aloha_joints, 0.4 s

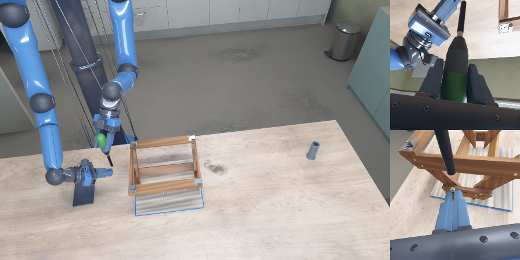R joints 10 28 43 59 -88 67, 562 -105 938, 0 87 -50, 100 1 1, 2. L joints -26 19 102 15 -83 -20, 570 -90 1122, 42 -49 -77, 76 65 0, 38. Torso joints 832. Base. Camera 1428 -93 2051, -60 29 -74, 46 89 -3
[-0.459, 0.323, 1.780, 0.255, -1.450, -0.351, 0.40, 0.170, 0.484, 0.742, 1.025, -1.533, 1.178, 0.02, 0.832, 0.000, 0.000, 0.000]

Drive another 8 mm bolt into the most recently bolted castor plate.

[-0.471, 0.290, 1.751, 0.263, -1.383, -0.373, 0.30, 0.172, 0.483, 0.743, 1.025, -1.534, 1.176, 0.00, 0.832, 0.000, 0.000, 0.000]
